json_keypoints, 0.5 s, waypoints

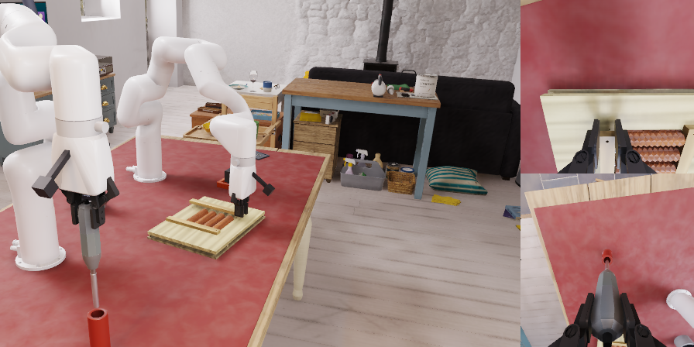R 414 -618 324, 0 0 -100, -99 11 0, 33. L 518 40 63, 0 -1 -100, -22 -98 1, 19. Camera 899 -1329 713, -22 91 -35, 97 25 4
{"right": {"points": [413.8, -618.1, 444.3, 440.4, -621.0, 324.3, 387.6, -615.0, 324.3]}, "left": {"points": [518.4, 40.6, 183.0, 513.7, 21.0, 63.1, 522.1, 58.8, 62.9]}}

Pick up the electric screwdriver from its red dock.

{"right": {"points": [414.9, -617.8, 448.4, 434.9, -620.0, 328.4, 395.2, -615.5, 328.3]}, "left": {"points": [517.8, 42.0, 179.1, 514.0, 26.7, 59.2, 520.4, 55.7, 59.0]}}
